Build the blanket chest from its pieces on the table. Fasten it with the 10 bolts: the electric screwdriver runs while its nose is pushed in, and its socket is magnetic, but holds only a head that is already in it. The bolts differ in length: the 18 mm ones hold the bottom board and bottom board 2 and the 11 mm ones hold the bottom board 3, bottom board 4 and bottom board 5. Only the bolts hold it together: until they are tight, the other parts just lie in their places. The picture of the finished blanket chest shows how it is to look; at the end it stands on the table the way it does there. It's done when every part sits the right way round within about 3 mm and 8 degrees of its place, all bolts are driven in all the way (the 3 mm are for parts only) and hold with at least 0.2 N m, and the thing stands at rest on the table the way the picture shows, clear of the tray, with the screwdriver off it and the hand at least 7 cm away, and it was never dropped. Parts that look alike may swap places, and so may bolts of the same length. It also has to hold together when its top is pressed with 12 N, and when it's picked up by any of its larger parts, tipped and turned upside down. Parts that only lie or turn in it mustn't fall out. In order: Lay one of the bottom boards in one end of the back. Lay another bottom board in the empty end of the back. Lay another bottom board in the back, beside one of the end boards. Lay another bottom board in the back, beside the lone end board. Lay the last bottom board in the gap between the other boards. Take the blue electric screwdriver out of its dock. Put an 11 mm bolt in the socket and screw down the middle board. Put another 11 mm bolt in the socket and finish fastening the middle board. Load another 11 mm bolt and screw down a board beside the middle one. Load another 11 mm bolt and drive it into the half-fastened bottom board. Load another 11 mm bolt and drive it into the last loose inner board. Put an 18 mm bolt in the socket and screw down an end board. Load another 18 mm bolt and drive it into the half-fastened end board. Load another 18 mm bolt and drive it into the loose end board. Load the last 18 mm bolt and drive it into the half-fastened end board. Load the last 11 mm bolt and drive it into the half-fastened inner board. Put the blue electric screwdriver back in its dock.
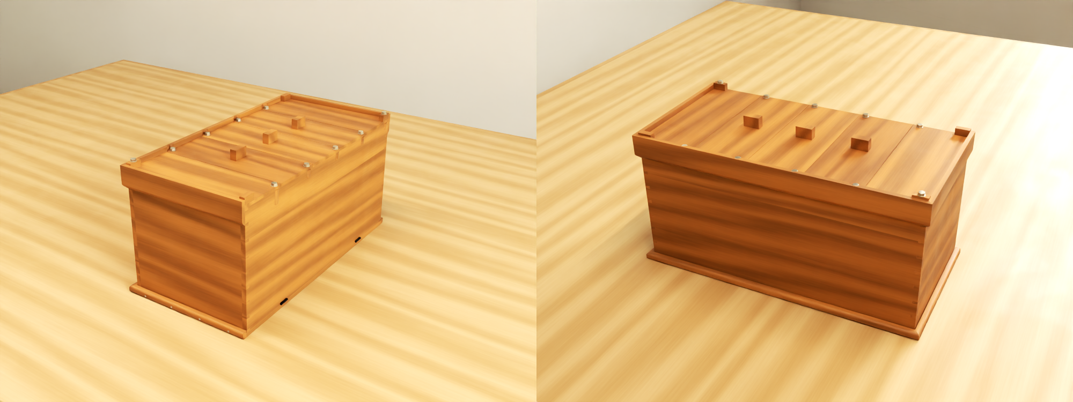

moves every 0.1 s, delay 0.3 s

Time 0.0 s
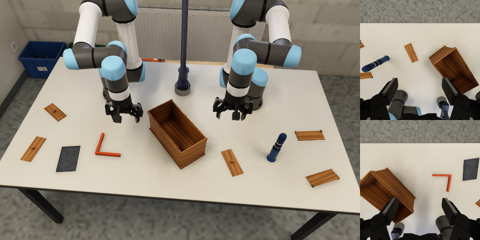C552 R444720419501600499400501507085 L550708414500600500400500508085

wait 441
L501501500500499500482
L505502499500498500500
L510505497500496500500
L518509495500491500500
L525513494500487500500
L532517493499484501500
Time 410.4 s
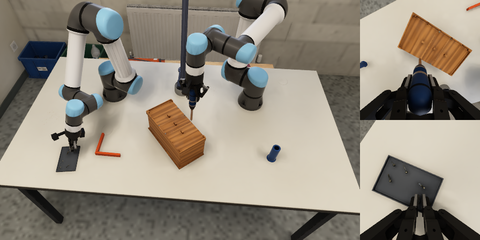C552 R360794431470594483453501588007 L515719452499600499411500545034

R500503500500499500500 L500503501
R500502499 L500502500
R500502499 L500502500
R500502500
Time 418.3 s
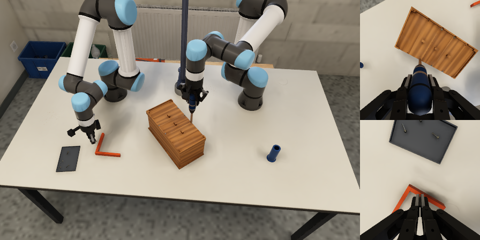C552 R393781437498600497456502590002 L515726453499600499411500545034

R539487505505501489500 L500503500
R538487504505501489500
R536488506505501489500
R537487508505501488500
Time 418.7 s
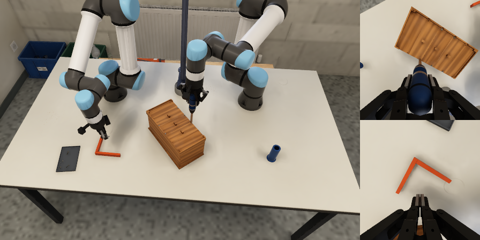C552 R410776440513599504457502590002 L515726453499600499411500545034

R537487506505501489500
R538486504505501489500
R538487504505501489500 L501504501
R538487504505501488500
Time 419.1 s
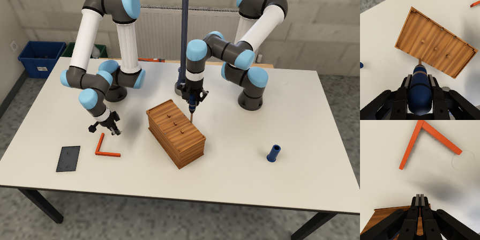C552 R426770443528595511459502591002 L515726453499600499411500545034

R538488506505502488500
R536488507504502489500 L500504500
R536487507504501489500
R537487506504501488500 L501505500
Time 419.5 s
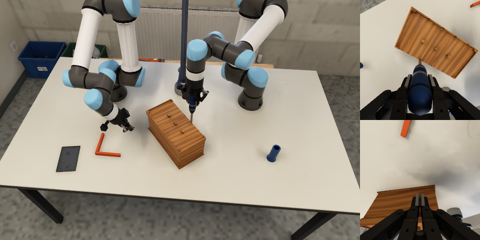C552 R443765445542589517461501592002 L515727453499600498411500545034

R538487507505501488500
R538488507504501489500 L500504500
R539490507504501489500
R539494507504501489500
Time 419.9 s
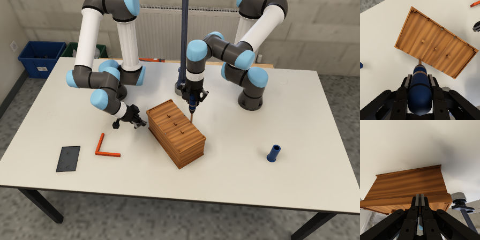C552 R459759449556580522462501593002 L515727453499600498411499545034

R537497505504502489500
R533500504503502490500
R526503504503501491500
R520505503502501493500
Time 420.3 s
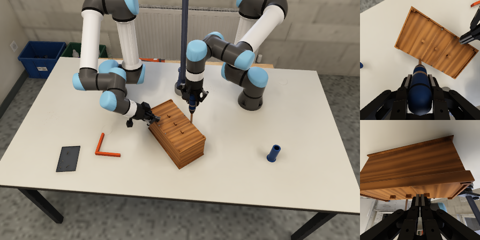C552 R476756452567570525464501593002 L515727453499600499411500545034

R512508501501501495500 L501504500
R505511499
R501509499
R500507499
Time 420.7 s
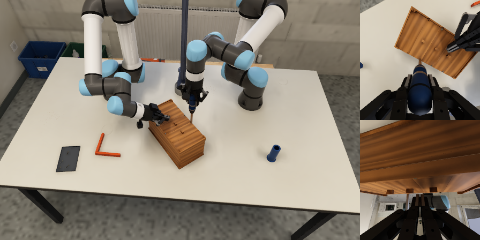C552 R485758453574562527465501594002 L515727453499600499411500545034

R500504500
R500504500 L501504500
R500503499 L501506501
L501507501
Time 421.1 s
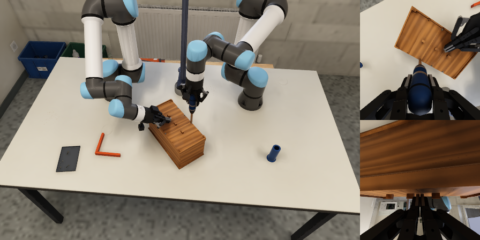C552 R485761453574561527465501594002 L515727453499600499410499544034

hold
R500503500 L500507500
hold
hold
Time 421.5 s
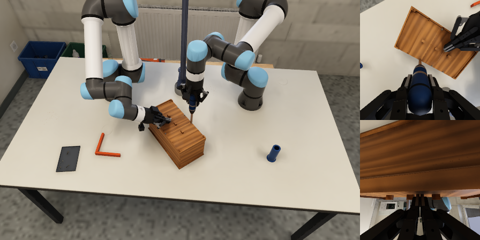C552 R485761453574561527465501594002 L515727453499600498411499545034

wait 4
L501506500
L501502500
L500495500
L498483499
R500502500 L492473497
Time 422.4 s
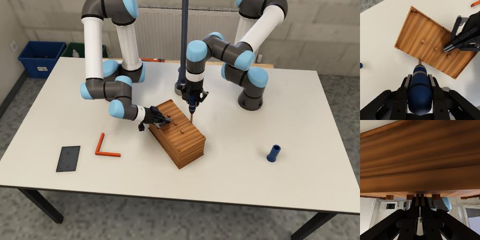C552 R485761453574561527465502594002 L515727453499600499411499545034

R500497500 L477472492500502500500
R499492499 L461478488500503500500
R493484494500500499500 L453483487501503500500
R484481489501500497500 L452484488500504500500
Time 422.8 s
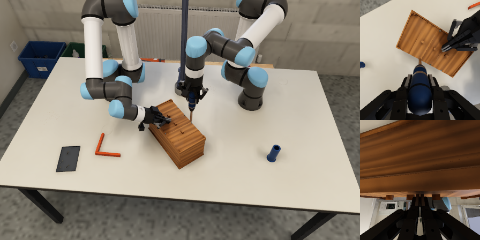C552 R485761453574561527465501594002 L512719452499600498411500545034

R476485483502500495500 L452484487500504501500
R471492479503499493500 L452483486500504501500
R468496478504499493500 L452483486500503501500
R467497479503499493500 L452484487500503501500
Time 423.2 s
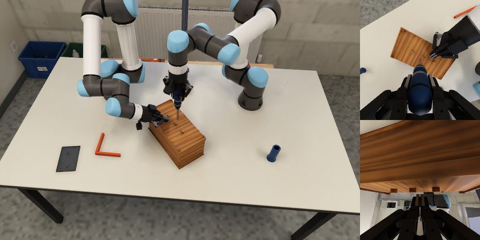C552 R480755450576559526466502594002 L493712446500600498413501550034

R468496480503499494500 L456486488500503501500
R472496482503500494500 L463488489500503500500
R479496486502500496500 L475491493
R486497491501499497500 L485496496500501501500
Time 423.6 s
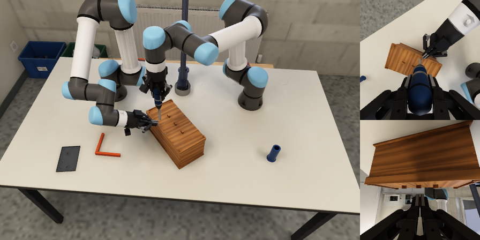C552 R467753440581551529465502594002 L472704440499600499416500554034

R493498496 L494498498500501501500
L498499499
hold
hold
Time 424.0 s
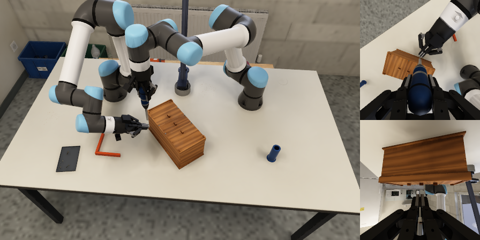C552 R459751435584546530465502594002 L463702438499600498417500556034

R500500500
hold
hold
hold
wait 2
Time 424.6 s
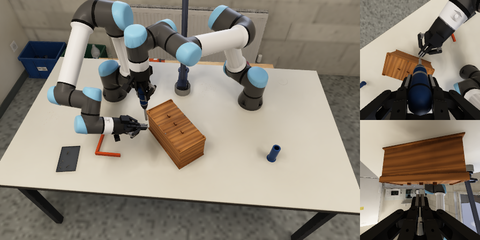C552 R458751435584545531465502594002 L462702437499600499418500557034

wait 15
L500500500500501500500
L500504499500504500500
L500507499500506500500
L500507499500507500500
L500506500500507500500
L500507500500507500500
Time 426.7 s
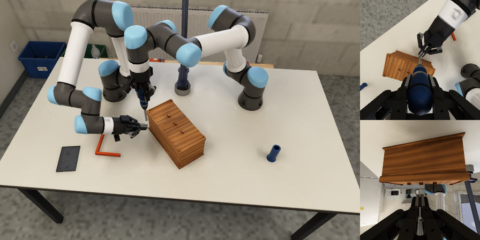C552 R458751435584545531465502594002 L462704437499600499421500561034

L500506499500507500500
L500505499500506500500
L501505500500505500500
L500504500500504500500
